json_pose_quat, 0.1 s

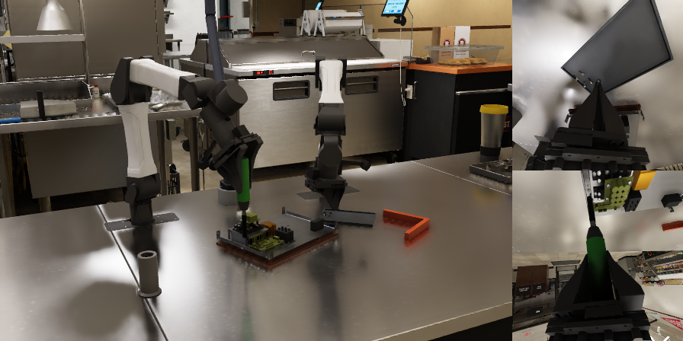R 388 -127 928, 56 32 -77, -49 87 1, 30. L 275 196 796, -8 -9 -99, 100 -5 -7, 1. Camera 1538 -589 1307, -89 38 -26, 40 92 -2
{"right": {"position": [0.388, -0.127, 0.928], "rotation": [0.330, -0.234, 0.910, 0.091], "gripper": 0.030}, "left": {"position": [0.275, 0.196, 0.796], "rotation": [0.008, 0.722, 0.689, -0.060], "gripper": 0.001}}

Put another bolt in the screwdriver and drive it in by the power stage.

{"right": {"position": [0.382, -0.104, 0.946], "rotation": [0.333, -0.262, 0.900, 0.103], "gripper": 0.020}, "left": {"position": [0.254, 0.195, 0.796], "rotation": [0.000, 0.648, 0.754, -0.110], "gripper": 0.000}}
